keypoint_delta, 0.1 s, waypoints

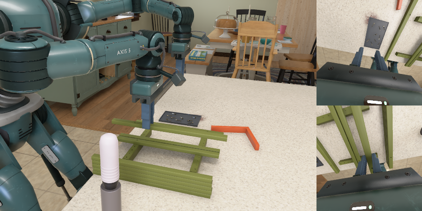R -20 321 696, 0 100 0, -29 0 -96, 17. L 88 281 1044, 0 100 0, -29 0 -96, 34. Base. Camera 452, 1 36 93, 100 -2 0

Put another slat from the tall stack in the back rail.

R508495512496500484505500516 L500500500
